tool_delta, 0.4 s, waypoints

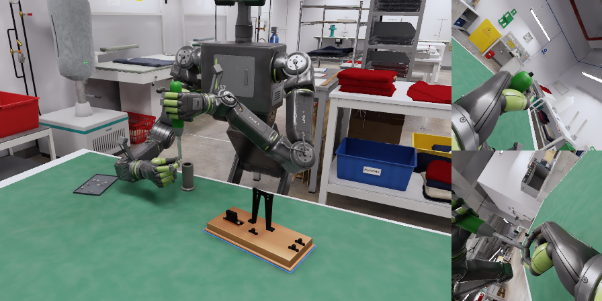R -125 416 990, 96 -24 11, 12 1 -99, 0, tips 17 39 106, 20 51 107, 6 44 64, -10 42 57, -22 41 52. L -199 220 995, -100 -5 2, 2 13 99, 0, tips 35 -63 103, 20 -36 71, 6 -35 70, -9 -30 66, -21 -29 64. Base. Camera 562, 0 36 93, 100 -1 0

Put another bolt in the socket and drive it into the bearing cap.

R493500498500500500500t501504498i500496497m500500500r500500500l501501500 L500500500500500500500t499497498i501492485m501490485r498487488l501490483 B500500500
